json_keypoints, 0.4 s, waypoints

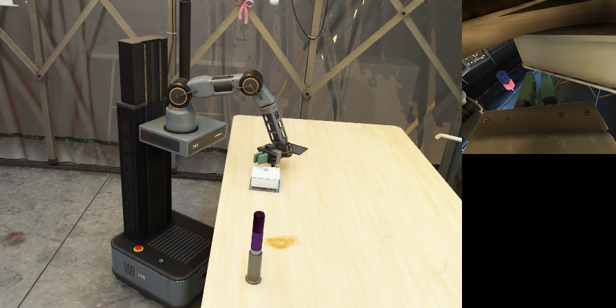R 459 25 849, -11 -99 9, 99 -11 0, 12. Base. Camera 1255 -1430 1613, -49 77 -41, 83 56 5
{"arm": {"points": [471.5, 143.8, 837.9, 443.0, 26.7, 848.6, 474.8, 23.3, 848.6]}, "base": [0.0, 0.0, 0.000]}

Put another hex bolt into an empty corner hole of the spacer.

{"arm": {"points": [471.1, 144.1, 846.3, 442.6, 26.9, 857.1, 474.4, 23.5, 857.1]}}
